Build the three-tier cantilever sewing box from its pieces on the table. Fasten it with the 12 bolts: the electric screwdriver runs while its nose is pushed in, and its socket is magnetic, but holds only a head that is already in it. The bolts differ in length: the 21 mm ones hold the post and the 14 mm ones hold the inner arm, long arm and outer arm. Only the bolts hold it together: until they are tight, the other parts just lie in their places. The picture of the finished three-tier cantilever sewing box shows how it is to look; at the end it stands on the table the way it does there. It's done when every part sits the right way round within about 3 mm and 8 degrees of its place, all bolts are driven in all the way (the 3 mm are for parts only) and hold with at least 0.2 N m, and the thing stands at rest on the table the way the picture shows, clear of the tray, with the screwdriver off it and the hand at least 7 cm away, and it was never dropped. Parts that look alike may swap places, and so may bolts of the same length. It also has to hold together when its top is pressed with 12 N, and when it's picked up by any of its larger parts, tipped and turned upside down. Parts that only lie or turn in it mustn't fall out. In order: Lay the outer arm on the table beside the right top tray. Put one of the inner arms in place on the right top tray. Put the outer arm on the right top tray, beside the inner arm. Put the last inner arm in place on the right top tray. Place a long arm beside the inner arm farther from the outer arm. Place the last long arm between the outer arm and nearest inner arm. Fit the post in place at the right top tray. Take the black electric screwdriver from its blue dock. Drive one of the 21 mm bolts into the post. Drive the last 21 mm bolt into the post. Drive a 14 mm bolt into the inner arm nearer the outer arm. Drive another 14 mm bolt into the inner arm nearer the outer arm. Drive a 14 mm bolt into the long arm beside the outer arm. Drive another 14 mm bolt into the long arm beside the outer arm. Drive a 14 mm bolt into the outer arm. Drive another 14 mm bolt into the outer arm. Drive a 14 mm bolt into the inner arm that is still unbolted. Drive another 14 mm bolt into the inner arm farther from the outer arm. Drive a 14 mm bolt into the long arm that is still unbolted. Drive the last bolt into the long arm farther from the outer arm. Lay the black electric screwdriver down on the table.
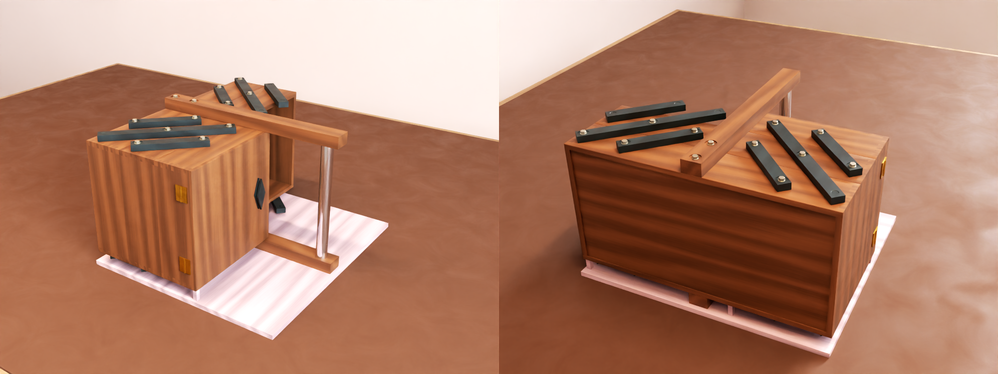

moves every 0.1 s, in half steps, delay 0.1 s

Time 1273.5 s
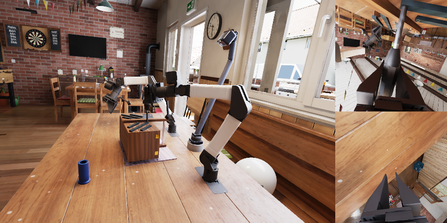C514 R401586564459577451521456413022 L470548482417525550449503414034

R512548664537502496500
R520550665537500492500 L523616488480500464500
R528548666535500489500 L512580497486500475500
R536546664535498489500 L504540502495500487500
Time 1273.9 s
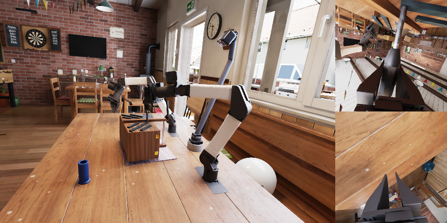C514 R402591586458583465517469406022 L470548482417525550449503414034

R544544665533498487500 L497496508504500502500
R552540664534496485500 L493474507509500509500
R556536662532496485500 L491472509
R562534661532494483500 L491476509
